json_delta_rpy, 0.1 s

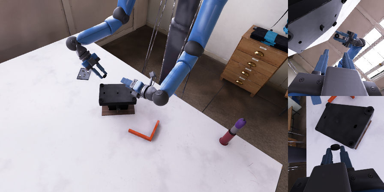R 482 -131 145, -23 69 -69, 94 -2 -34, 24. L 469 44 195, 0 -97 -26, 50 -23 84, 40. Base. Camera 935 495 835, -54 -38 -75, -65 75 9

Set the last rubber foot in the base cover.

{"right": {"position": {"x": -2.0, "y": 19.5, "z": 4.4}, "rotation": {"roll": 4.0, "pitch": 1.5, "yaw": 0.0}, "grip": 0.00}}
